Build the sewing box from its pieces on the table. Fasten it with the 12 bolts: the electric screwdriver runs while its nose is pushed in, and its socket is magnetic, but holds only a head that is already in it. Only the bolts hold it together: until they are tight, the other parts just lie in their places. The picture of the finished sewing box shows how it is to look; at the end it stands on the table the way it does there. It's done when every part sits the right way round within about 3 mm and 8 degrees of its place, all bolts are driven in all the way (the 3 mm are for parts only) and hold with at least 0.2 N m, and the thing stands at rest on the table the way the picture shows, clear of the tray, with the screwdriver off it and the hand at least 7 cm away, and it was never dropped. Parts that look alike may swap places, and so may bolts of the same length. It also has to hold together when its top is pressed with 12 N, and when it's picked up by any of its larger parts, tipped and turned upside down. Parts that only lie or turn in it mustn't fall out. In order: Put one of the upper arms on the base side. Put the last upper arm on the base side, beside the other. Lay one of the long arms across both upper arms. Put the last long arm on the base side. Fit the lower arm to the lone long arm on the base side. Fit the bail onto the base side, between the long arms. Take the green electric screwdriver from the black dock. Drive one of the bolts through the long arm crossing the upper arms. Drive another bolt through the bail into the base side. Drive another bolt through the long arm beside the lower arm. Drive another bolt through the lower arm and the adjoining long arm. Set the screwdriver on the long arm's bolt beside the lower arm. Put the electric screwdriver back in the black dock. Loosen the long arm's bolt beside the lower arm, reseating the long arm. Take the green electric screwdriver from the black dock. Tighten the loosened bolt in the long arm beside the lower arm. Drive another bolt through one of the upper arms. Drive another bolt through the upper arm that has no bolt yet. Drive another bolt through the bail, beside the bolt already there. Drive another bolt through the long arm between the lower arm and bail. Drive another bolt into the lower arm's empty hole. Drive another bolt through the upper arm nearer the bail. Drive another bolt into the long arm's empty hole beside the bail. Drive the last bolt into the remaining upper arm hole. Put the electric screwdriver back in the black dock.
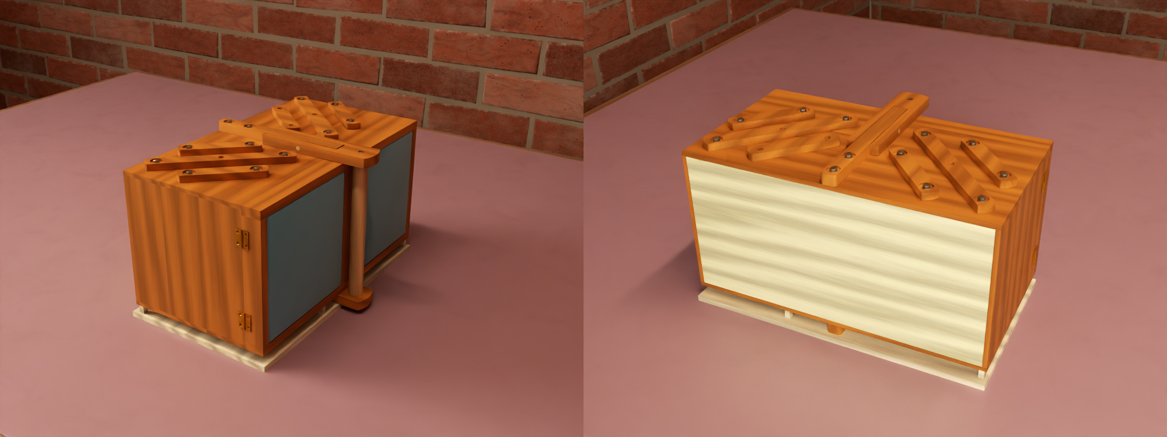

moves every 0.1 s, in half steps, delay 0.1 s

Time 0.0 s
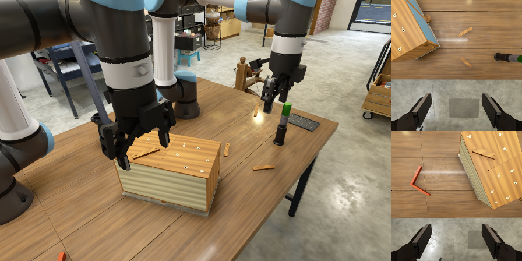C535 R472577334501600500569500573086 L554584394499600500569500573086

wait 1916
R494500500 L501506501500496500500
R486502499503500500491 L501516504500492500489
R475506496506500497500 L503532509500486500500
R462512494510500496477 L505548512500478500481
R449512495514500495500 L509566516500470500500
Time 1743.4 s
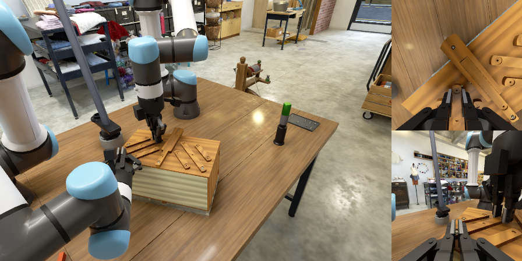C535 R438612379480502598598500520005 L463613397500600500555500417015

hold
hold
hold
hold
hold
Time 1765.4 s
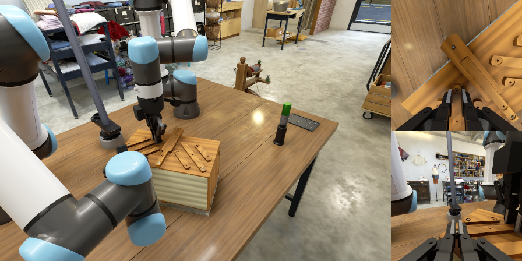C535 R438612379455503589589500545005 L463613397500600500556500417015

hold
hold
hold
hold
hold
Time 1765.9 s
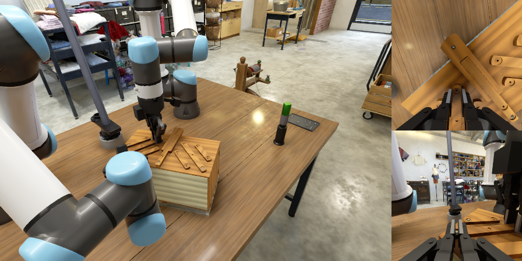C535 R438612379455503589589500545005 L463613397500600500556500417015

hold
hold
hold
hold
hold
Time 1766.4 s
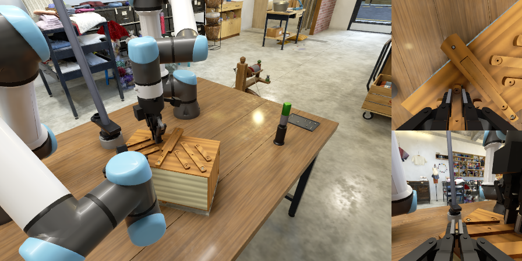C535 R438612379455503589589500545005 L463613397500600500556500417015

hold
hold
hold
hold
hold
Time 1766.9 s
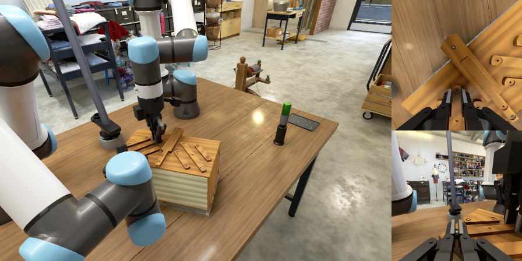C535 R438612379455503589589500545005 L463613397500600500556500417015

hold
hold
hold
hold
hold
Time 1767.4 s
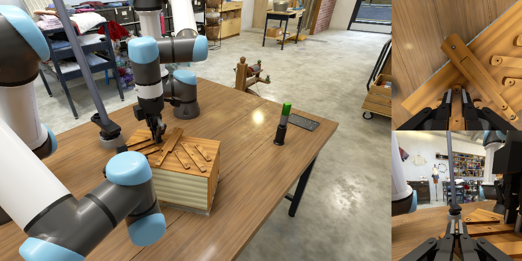C535 R438612379455503589589500545005 L463613397500600500556500417015

hold
hold
hold
hold
hold
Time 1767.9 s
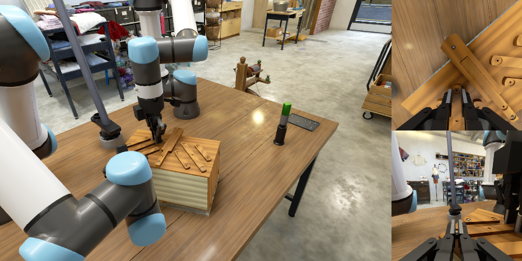C535 R438612379455503589589500545005 L463613397500600500556500417015

hold
R500506500503500500500
R500504500503502500500
R500504500501504501500
R500502500
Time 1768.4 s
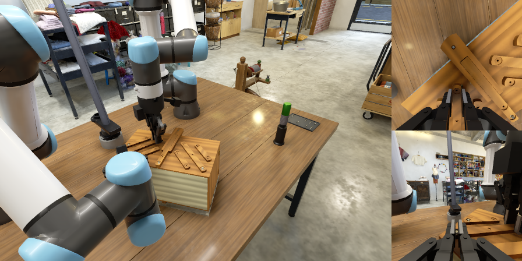C535 R438612379456503590590499544005 L463613397500600500556500417015

R500502500501504501500
hold
hold
hold
hold
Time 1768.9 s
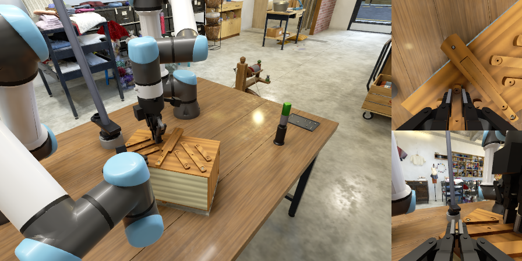C535 R438612379457503590590499543005 L463613397500600500556500417015

hold
hold
R500502500501502501514
R500502500501502501508
hold
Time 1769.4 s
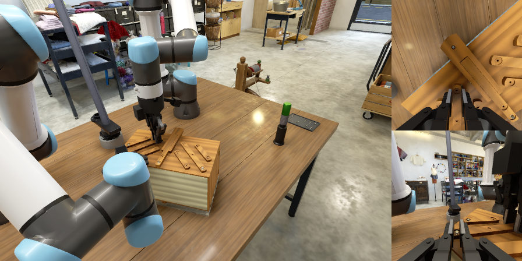C535 R438612379457503590590499543015 L463613397500600500556500417015

hold
hold
hold
hold
hold
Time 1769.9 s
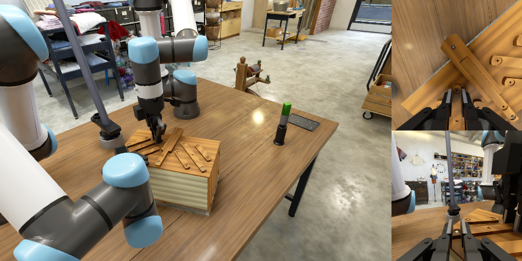C535 R438612379457503590590499543014 L463613397500600500556500417015

hold
hold
hold
hold
hold
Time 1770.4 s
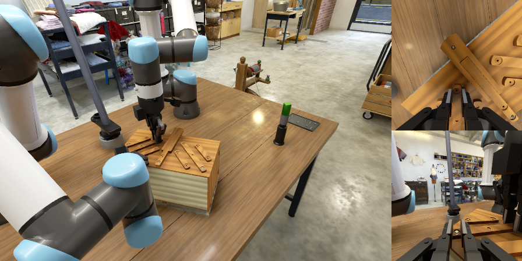C535 R438612379457503590590499543014 L463613397500600500556500417015

hold
hold
hold
hold
R501502501500502500500
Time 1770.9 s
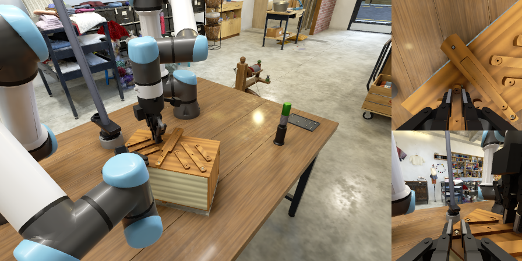C535 R438612379457503590590499543014 L463613397500600500556500417015

R501500501500508500500
R500498500501516501500
R497496500501522501500
R499498499500528500500
R500498500500530500500
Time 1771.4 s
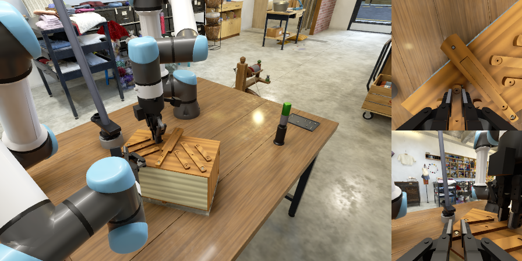C535 R438611379470502595595500530014 L463613397500600500556500417015

R500500500500530500500
R499500499499530501500
R499500499499528501500
R497498500499528499500
R497500500499530499500
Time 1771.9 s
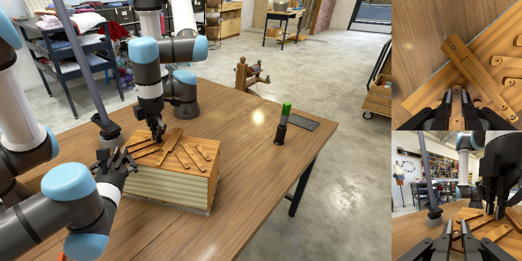C535 R438611379497502600600500503014 L463613397500600500556500417015

R499500501500530500500
R500500500500528500500
R499500499499530501500
R497500500499530501500
R499500501499528499500
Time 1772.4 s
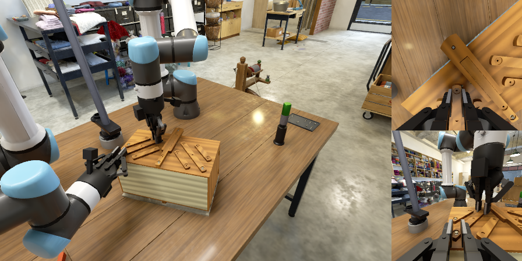C535 R438611379526502597597500474014 L463613397500600500556500417015

R500500500499528499500
R497500500500530500500
R499500501500530500500
R499500501499526501500
R499500501499520501500
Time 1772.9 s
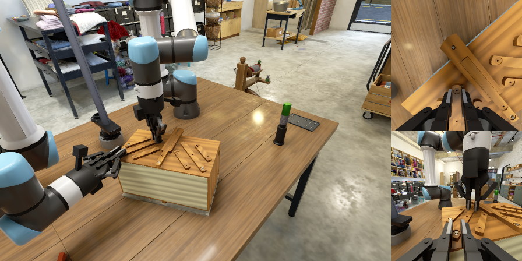C535 R437611379551502586586499449014 L463613397500600500556500417015

R500502500500512500500
R500504500500506500500
hold
hold
hold
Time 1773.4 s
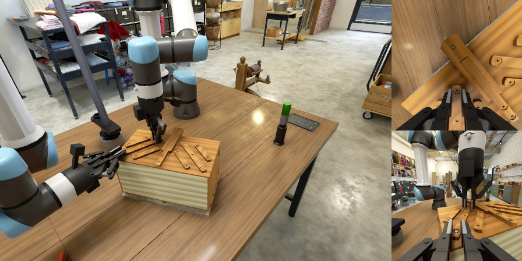C535 R437612379558502582582500442014 L463613397500600500556500417015

hold
hold
hold
hold
hold
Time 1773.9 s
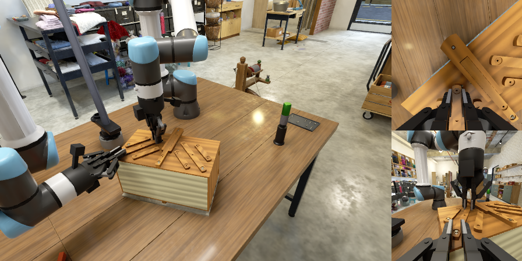C535 R437612379558502581582499442014 L463613397500600500556500417015

hold
hold
hold
hold
R501502501500500500493
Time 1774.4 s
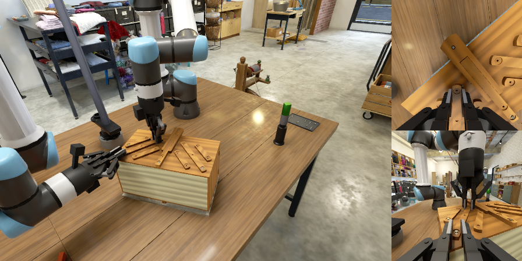C535 R437612379558502581582499442014 L463613397500600500556500417015

R501502501500500500493
R500502500500500500486
hold
hold
hold
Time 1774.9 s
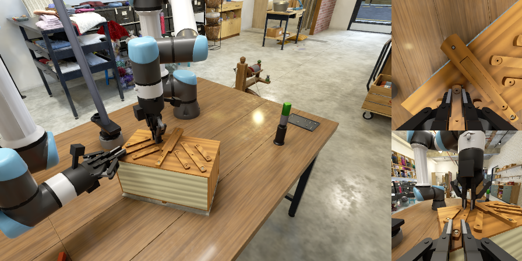C535 R437612379558502581581500442013 L463613397500600500556500417015

hold
hold
hold
hold
hold
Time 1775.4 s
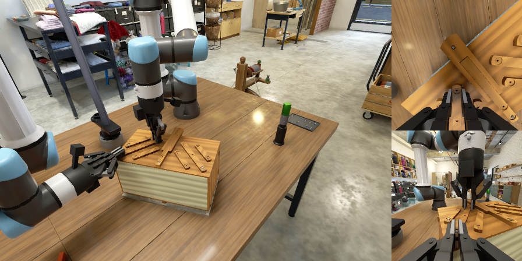C535 R437612379558501581581500442005 L463613397500600500556500417015

hold
hold
hold
hold
hold
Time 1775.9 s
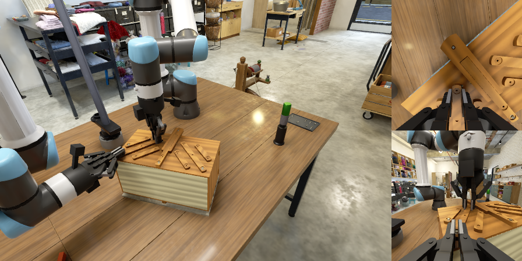C535 R437612379558501581581500442005 L463613397500600500556500417015

hold
hold
hold
hold
hold
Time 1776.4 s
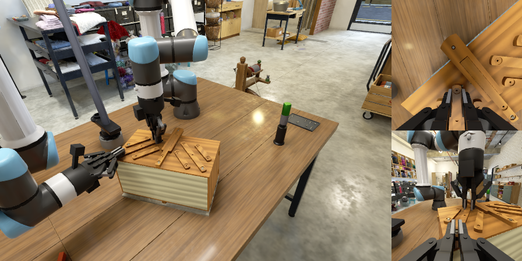C535 R437612379558501581581500442005 L463613397500600500556500417015

hold
hold
R501502501
hold
R501504501
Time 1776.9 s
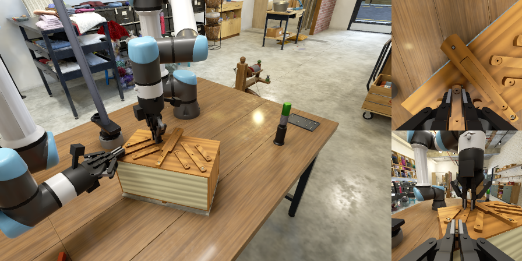C535 R437612379558502581581500442005 L463613397500600500556500417015

hold
R501506501499498501500
R501506501499496501500
R501506501499492501500
R501508501497490500500
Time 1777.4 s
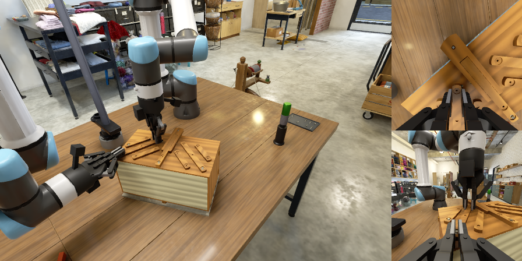C535 R437612379556502583583500444005 L463613397500600500556500417015

R501508501497492500500
R501508501499494501500
hold
hold
hold
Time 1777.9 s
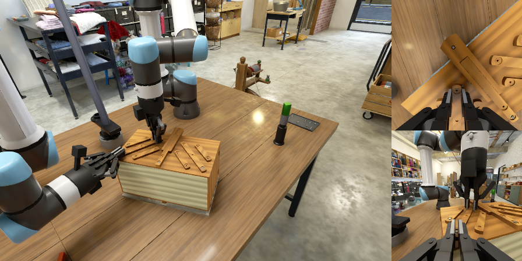C535 R437612379552501585585500448005 L463613397500600500556500417015

hold
hold
hold
hold
hold
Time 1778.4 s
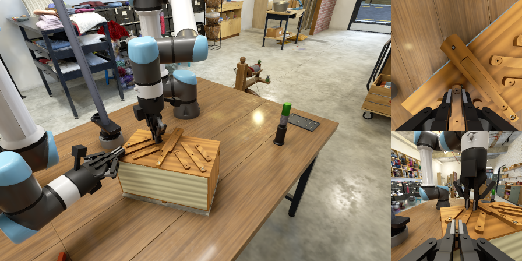C535 R437612379552501585585500448005 L463613397500600500556500417015

hold
hold
hold
hold
hold
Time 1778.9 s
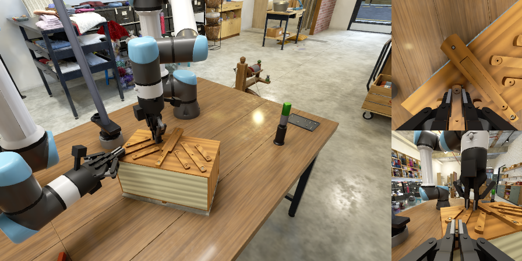C535 R437612379552501585585500448005 L463613397500600500556500417015

hold
hold
hold
hold
hold
